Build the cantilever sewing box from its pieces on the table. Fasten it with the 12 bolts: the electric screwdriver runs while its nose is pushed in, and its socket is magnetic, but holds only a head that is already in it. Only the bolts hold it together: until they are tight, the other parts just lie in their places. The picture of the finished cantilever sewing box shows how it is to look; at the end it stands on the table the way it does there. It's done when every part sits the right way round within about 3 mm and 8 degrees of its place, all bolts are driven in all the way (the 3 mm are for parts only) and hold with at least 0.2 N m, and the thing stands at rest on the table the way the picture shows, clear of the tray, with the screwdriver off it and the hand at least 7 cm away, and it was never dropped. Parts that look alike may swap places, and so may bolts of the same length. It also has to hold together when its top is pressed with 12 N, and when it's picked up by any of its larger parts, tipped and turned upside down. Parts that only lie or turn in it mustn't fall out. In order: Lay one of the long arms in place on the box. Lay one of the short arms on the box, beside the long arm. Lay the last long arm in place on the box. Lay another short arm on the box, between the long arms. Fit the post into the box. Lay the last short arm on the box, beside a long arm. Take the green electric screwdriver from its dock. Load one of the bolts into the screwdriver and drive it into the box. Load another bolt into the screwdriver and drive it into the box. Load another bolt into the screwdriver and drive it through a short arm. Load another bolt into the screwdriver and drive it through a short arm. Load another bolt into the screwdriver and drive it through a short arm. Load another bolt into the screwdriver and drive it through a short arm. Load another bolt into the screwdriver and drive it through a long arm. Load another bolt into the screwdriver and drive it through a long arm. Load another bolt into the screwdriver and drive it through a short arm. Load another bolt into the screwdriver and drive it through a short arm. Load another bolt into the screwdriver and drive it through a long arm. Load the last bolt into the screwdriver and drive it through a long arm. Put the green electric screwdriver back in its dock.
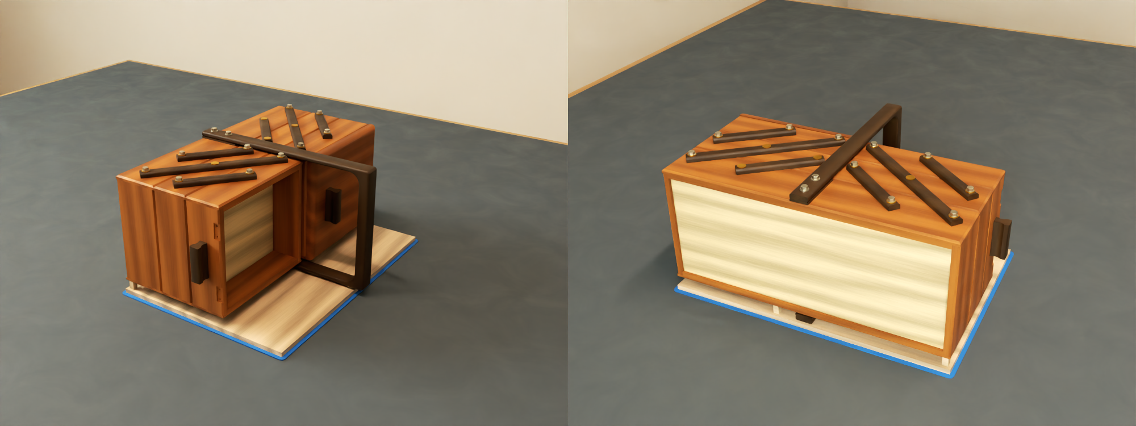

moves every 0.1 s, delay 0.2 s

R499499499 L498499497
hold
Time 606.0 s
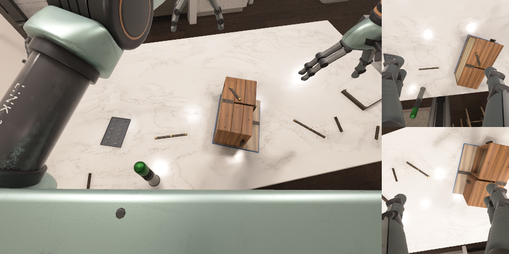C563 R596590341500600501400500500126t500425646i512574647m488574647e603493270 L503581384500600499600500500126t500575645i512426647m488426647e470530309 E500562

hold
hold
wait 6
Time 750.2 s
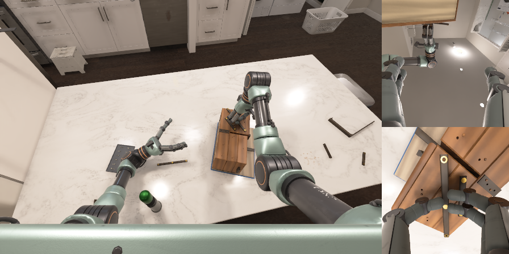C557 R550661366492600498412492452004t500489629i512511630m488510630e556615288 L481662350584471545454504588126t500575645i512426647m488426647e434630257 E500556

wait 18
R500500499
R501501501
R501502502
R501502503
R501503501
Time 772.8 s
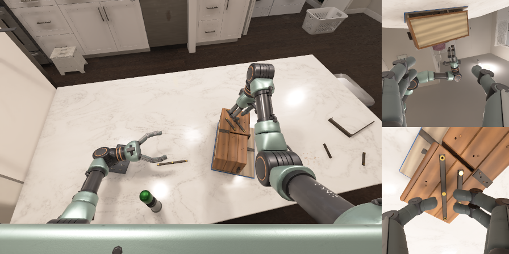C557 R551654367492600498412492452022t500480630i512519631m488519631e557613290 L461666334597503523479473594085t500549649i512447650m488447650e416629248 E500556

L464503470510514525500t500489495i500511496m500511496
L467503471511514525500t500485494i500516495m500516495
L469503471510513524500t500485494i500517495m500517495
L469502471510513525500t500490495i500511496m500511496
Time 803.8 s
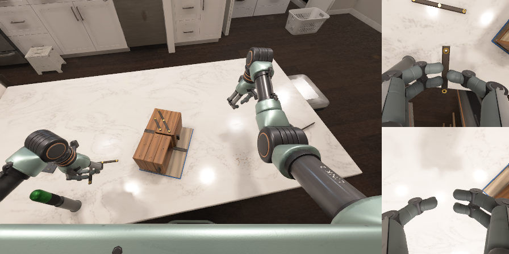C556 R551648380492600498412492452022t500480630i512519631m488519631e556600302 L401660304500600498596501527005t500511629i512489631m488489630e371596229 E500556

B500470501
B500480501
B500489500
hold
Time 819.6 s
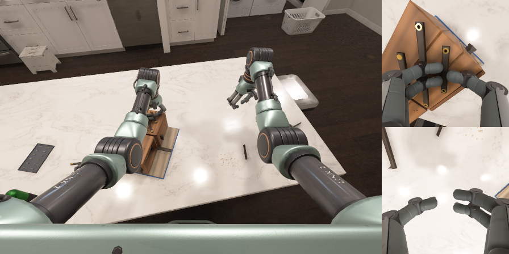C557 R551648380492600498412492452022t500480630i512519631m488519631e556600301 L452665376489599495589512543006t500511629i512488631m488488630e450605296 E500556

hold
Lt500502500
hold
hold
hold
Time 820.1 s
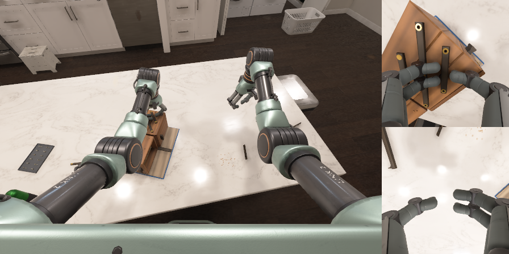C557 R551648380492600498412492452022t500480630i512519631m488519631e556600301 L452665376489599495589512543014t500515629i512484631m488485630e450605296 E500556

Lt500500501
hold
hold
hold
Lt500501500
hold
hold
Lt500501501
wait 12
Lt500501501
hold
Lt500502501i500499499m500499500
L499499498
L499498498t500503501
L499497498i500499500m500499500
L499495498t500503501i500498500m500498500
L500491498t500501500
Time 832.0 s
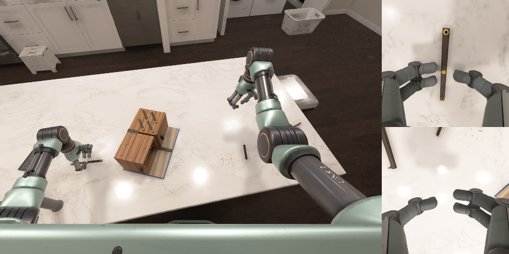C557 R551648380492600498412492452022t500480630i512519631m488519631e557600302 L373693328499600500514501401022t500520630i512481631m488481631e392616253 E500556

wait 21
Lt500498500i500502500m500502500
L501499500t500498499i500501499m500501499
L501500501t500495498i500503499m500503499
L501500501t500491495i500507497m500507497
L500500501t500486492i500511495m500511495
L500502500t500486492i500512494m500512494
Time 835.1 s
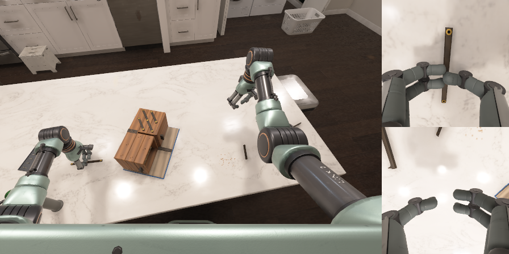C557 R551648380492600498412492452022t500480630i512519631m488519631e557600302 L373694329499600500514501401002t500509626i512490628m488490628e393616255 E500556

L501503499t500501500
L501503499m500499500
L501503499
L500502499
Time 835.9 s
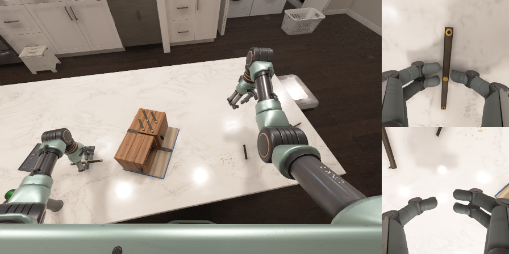C557 R551648380492600498412492452022t500480630i512519631m488519631e557600302 L373698329499600500514501401014t500516629i512485631m488485631e394617256 E500556

L501501499
L501501499
L501499499
hold
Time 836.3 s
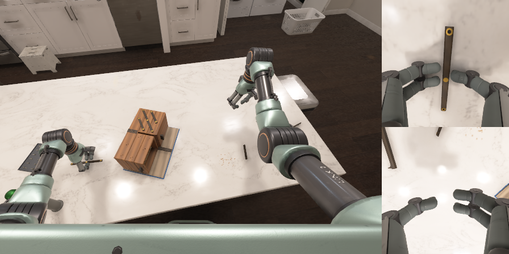C557 R551648380492600498412492452022t500480630i512519631m488519631e557600302 L373699329499600501514501401014t500516629i512485630m488485630e395617257 E500556

L500499499
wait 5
Lt500499500i500501500m500501500
Lt500497499i500502499m500502499
hold
L500500499i500502499
Lm500501500
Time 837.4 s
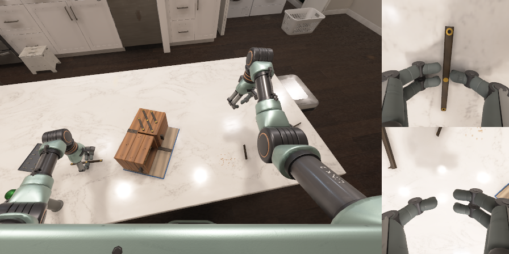C557 R551648380492600498412492452022t500480630i512519631m488519631e557600302 L373699329499600500514501401011t500514629i512486630m488486630e395617257 E500556

Lt500499500
Li500501500m500501500
hold
Lt500499500i500501500m500501500
hold
Lt500499500i500501500m500501500
hold
Lt500499500
Li500501500m500501500
hold
L501499499
Lt500499500
Li500501500m500501500
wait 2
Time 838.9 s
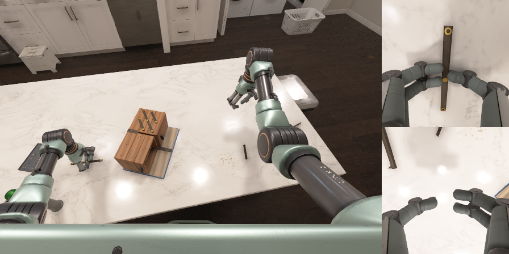C557 R551648380492600498412492452022t500480630i512519631m488519631e557600302 L373699329499600501514501401006t500512629i512489630m488489630e395617257 E500556

hold
hold
hold
hold
hold
hold
hold
hold
hold
Lt500499500
hold
hold
Li500502500
hold
hold
Lt500498499
hold
hold
hold
hold
hold
hold
hold
hold
hold
hold
hold
Li500502499
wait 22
R500499499500500501500
R495500499501500506500
R490502498503501513500 L500498499
R486504498504501518500 L500498500
R484504498504501521500 L501498500
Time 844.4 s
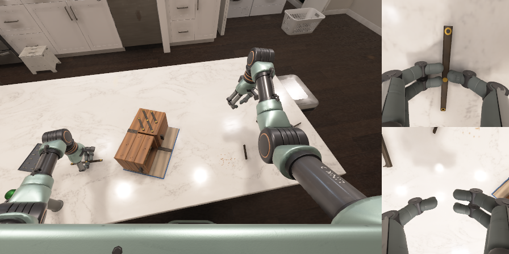C557 R550648380489599499413489452022t500480630i512519631m488519631e557601302 L373699329499600500514501401006t500512629i512489630m488489630e395617257 E500556

R480505497505501524500 L501497500
R477506496506501526500 L501496499
R476506495506501527500 L500494499
R477505495506502527500 L500492499
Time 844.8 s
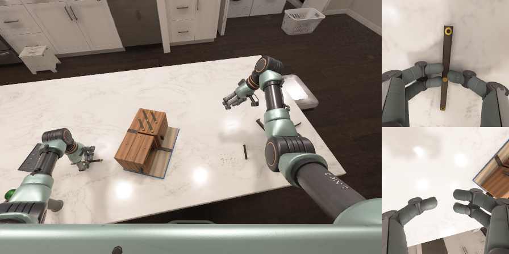C557 R542649380460592505419467452022t500480630i512519631m488519631e563605297 L373699329499600500514501401006t500511629i512489630m488489630e395617257 E500556

R477506494506503528500 L500488499
R476505492506504528500 L502485501500501500500
R475504492506505527500 L507484509500503500500
R474503492507505527500 L512483517500505500500
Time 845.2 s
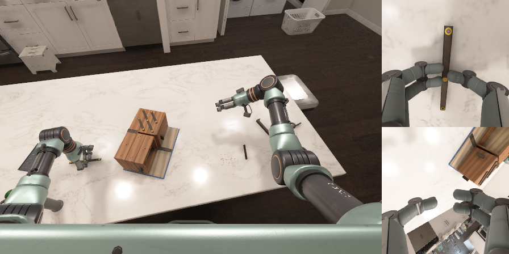C557 R529652378424564515439439450022t500480630i512519631m488519631e567612291 L373695329499600500514501401006t500511629i512489630m488489630e393616255 E500556

R474502491507506527500 L516480524500508500500
R473502490506507527500 L519476527500511500500
R472501489506508526500 L520472528500512500500
R472500488506509526500 L521468529500512500500
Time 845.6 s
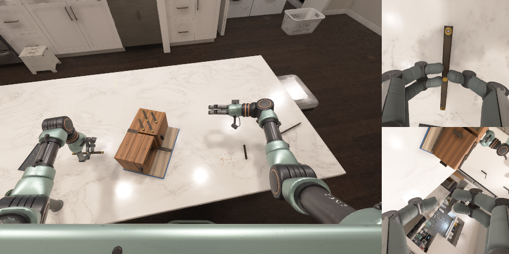C557 R517652375407527526463423448022t500480630i512519631m488519631e567618283 L378687338499600501504501400005t500511629i512489630m488489630e395616260 E500556

R473500487505509524500 L523467528500513500500
R475500488505509521500 L524467527500513500500
R478499489504509518500 L526466528500513500500
R482498491503508515500 L526467527500512500500
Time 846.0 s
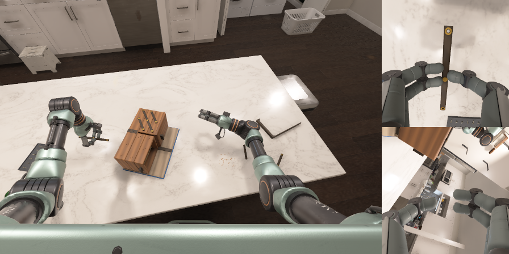C557 R505652370408490539485418445022t500480630i512519631m488519631e560623276 L387674350499600501485501401005t500511629i512489630m488489630e401615271 E500556

R486498492502507512500 L529469527500511500500
R491498493501505509500 L532473527500511500500
R496498495 L535476527500511500500t500499500
L537478525500510501500
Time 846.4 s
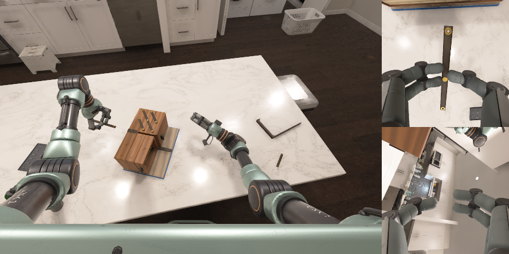C557 R499651367418471548496418443022t500480630i512519631m488519631e552624273 L399661362500600501467501405005t500511629i512489630m488489630e409611283 E500556

L540479523500509501500m500501500
L542481520500508500500t500498499i500502499m500502500
L544483518501508500500
L544485514501509500500
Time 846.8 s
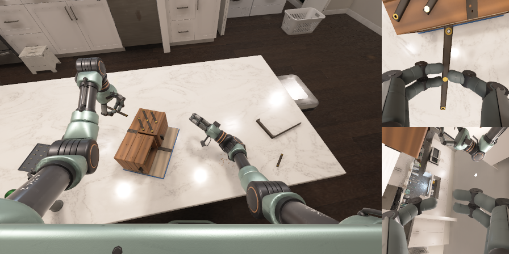C557 R498651366419468549497418443022t500480630i512519631m488519631e551624273 L415652373499600501454500411005t500512629i512489630m488489630e421605295 E500556

L545483512500509500500
L545482512500508500500
L543483511501508500500
L540485509501508500500
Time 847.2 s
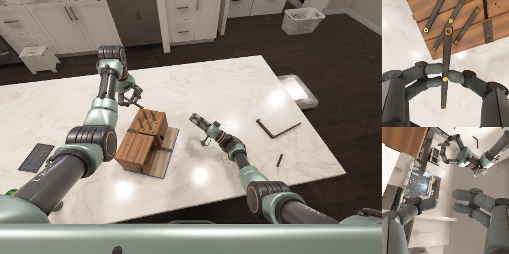C557 R498651366419469549497418443022t500480630i512519631m488519631e551624273 L434645380499600501442500418005t500512629i512490630m488490630e433600302 E500556

L533488505500506500500
L529489503500506499500
L522491502501505499500
L515494501501503499500
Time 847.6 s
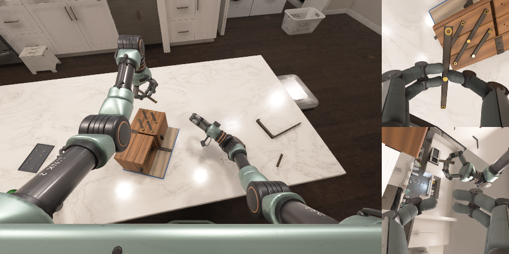C557 R498651366419468549497418443022t500480630i512519631m488519631e550624273 L450639383499600501434501425005t500512629i512490630m488490630e443593306 E500556

L507496500
L502498499500501500500
hold
hold
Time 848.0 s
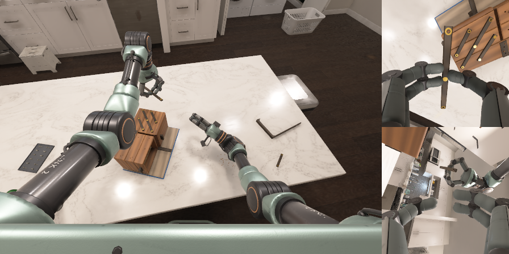C557 R498651366419468549497418443022t500480630i512519631m488519631e550624273 L455637384500600502431502428005t500512629i512490630m488490630e447591307 E500556

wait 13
Lt500497498
hold
hold
hold
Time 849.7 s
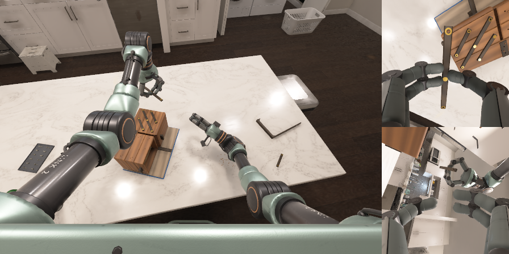C557 R498651366419469549497418443022t500480630i512519631m488519631e550624273 L455637384500600502431502428005t500512629i512489630m488489630e447591307 E500556

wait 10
Li500502500
hold
hold
Li500502499
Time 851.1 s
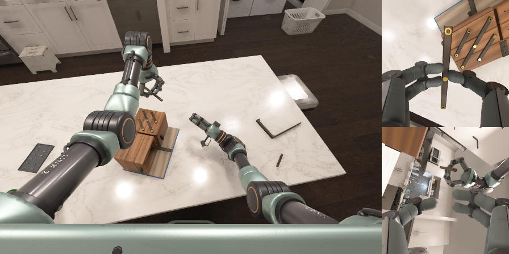C557 R498651366419469549497418443022t500480630i512519631m488519631e550624273 L455637384500600502431502428005t500511629i512489630m488489630e447591307 E500556

hold
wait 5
B500498500
Lt500497499 B502492500
B504484500
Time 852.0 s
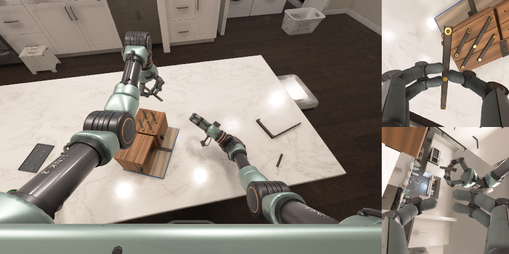C557 R498651366419469549497418443022t500480630i512519631m488519631e550624273 L455637384500600502431502428005t500511629i512489630m488489630e447591307 E500556

B505476500
B506469500
B508462499
B510455499
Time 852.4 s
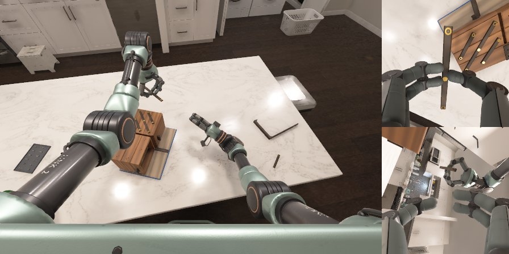C557 R498651366419469549497418443022t500480630i512519631m488519631e552624273 L456638385501600502431502428005t500511629i512489630m488489630e449590307 E500556

B511450500
L500499499 B512443500
B513440500
B513437499
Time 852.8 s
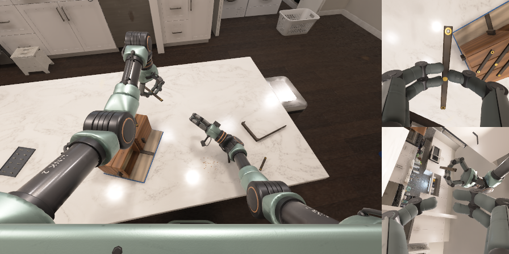C556 R498651367419469549497418443022t500480630i512519631m488519631e554624274 L455637385500600502431502428005t500511629i512489630m488489630e451591308 E500556

B514433499
B515432499
B515430499
B515430499
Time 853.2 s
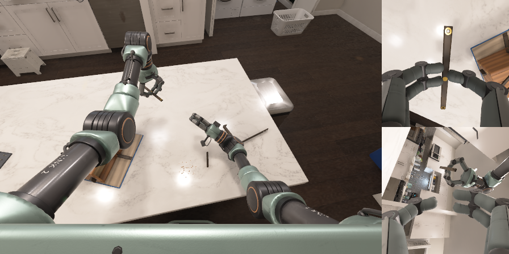C557 R498651366419469549497418443022t500480630i512519631m488519631e551624273 L455637384500600502431502428005t500511629i512489630m488489630e447590307 E500556

B515430500
B514433500
B513437499
B513439499
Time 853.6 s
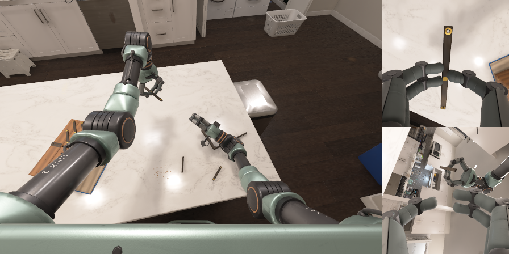C557 R498651366419469549497418443022t500480630i512519631m488519631e551624273 L455637384500600502431502428005t500511629i512489630m488489630e447590307 E500556

Lt500497498 B512445500
B511449500
B509456500
B508462499
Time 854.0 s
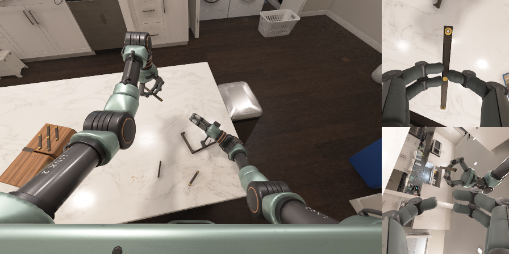C557 R497651366419468549497418443022t500480630i512519631m488519631e550624272 L455637384500600502431501428005t500511629i512489630m488489630e447591307 E500556

B507469499
B506475500
B504483500
B501491500
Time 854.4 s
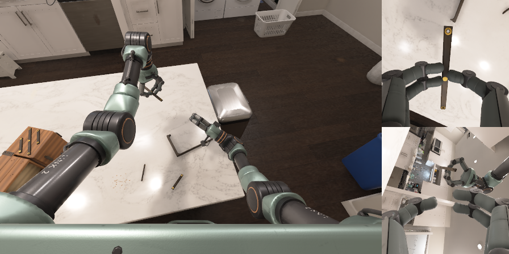C557 R497651366419468549497418443022t500480630i512519631m488519631e549624272 L454637384500600502431501428005t500511629i512489630m488489630e446591307 E500556

hold
hold
hold
hold
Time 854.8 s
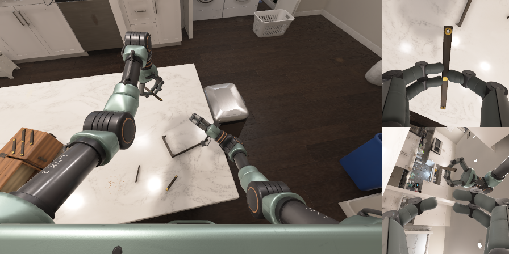C557 R497651366419468549497418443022t500480630i512519631m488519631e549624272 L454637384500600502431501428005t500511629i512489630m488489630e446591306 E500556

hold
hold
hold
hold
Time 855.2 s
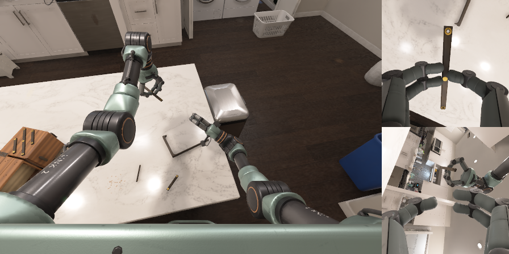C557 R498651366419469549497418443022t500480630i512519631m488519631e551624273 L455637384500600502431502428005t500511629i512489630m488489630e447590307 E500556

hold
hold
hold
Li500503499
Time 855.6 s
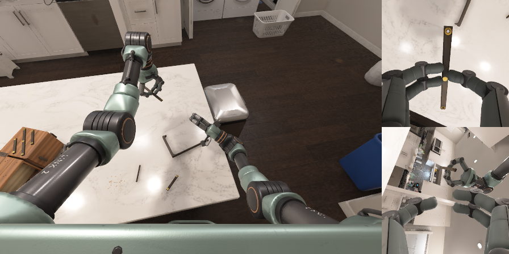C557 R498651366419469549497418443022t500480630i512519631m488519631e551624273 L455637384500600502431502428005t500511629i512489630m488489630e447591307 E500556

hold
hold
hold
hold
hold
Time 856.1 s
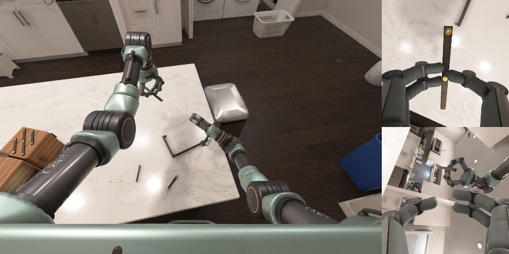C557 R498651366419469549497418443022t500480630i512519631m488519631e550624273 L455637384500600502431501428005t500511629i512490631m488489630e447590307 E500556

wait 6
Li500503498
Lm500501500
hold
hold
hold
hold
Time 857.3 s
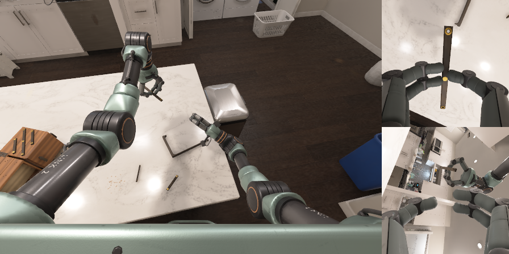C557 R498651366419469549497418443022t500480630i512519631m488519631e550624273 L455637384500600502431502428005t500511629i512489630m488489631e447590307 E500556

L495500497500499500500
L484502495500496500500
L472504491500493500500
L463505488500491500500
L458506484500490500500
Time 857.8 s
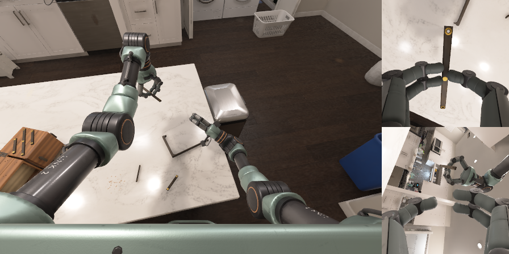C557 R498651366419468549497418443022t500480630i512519631m488519631e550624273 L453638384500600502432501427005t500511629i512489630m488489631e445592306 E500556

L456505483500489500500
L454505481499488501500
L454505481499488501500
L454505480500488500500
